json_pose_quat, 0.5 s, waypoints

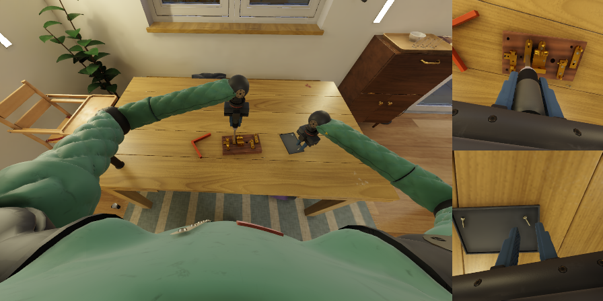R 642 -405 42, -1 0 -100, -90 -43 1, 25. L 661 -23 190, 0 0 -100, 0 -100 0, 31. Camera 133 -1 762, 54 3 -84, 4 -100 0
{"right": {"position": [0.642, -0.405, 0.042], "rotation": [0.002, 0.845, -0.534, -0.002], "gripper": 0.025}, "left": {"position": [0.661, -0.023, 0.190], "rotation": [0.000, -1.000, -0.002, -0.001], "gripper": 0.031}}

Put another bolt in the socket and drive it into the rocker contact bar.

{"left": {"position": [0.660, -0.022, 0.185], "rotation": [-0.002, -1.000, -0.002, 0.001], "gripper": 0.021}}
